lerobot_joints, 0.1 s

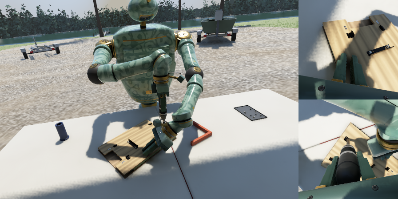R joints 87 9 -77 88 121 -125 37, 483 8 174, 1 -1 -100, 99 -11 1, 35. L joints 72 -1 -80 36 134 -56 116, 598 -101 36, 3 -79 -61, -100 -4 0, 10. Torso joints 280. Base. Camera 1126 -124 534, -89 10 -44, 15 98 -9
{"right_j1.pos": 87.3, "right_j2.pos": 8.8, "right_j3.pos": -76.9, "right_j4.pos": 88.1, "right_j5.pos": 120.7, "right_j6.pos": -125.2, "right_j7.pos": 36.7, "right_grip.pos": 32, "left_j1.pos": 72.0, "left_j2.pos": -0.8, "left_j3.pos": -80.0, "left_j4.pos": 35.5, "left_j5.pos": 134.3, "left_j6.pos": -56.3, "left_j7.pos": 116.4, "left_grip.pos": 9, "t1.pos": 279.7, "forward.pos": 0.0, "left.pos": 0.0, "turn_left.pos": 0.0}

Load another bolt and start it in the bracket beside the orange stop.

{"right_j1.pos": 87.4, "right_j2.pos": 8.9, "right_j3.pos": -76.8, "right_j4.pos": 88.1, "right_j5.pos": 120.8, "right_j6.pos": -125.2, "right_j7.pos": 36.6, "right_grip.pos": 0, "left_j1.pos": 71.9, "left_j2.pos": -1.2, "left_j3.pos": -80.2, "left_j4.pos": 34.7, "left_j5.pos": 134.1, "left_j6.pos": -56.5, "left_j7.pos": 116.3, "left_grip.pos": 9, "t1.pos": 279.5, "forward.pos": 0.1, "left.pos": 0.2, "turn_left.pos": 0.0}
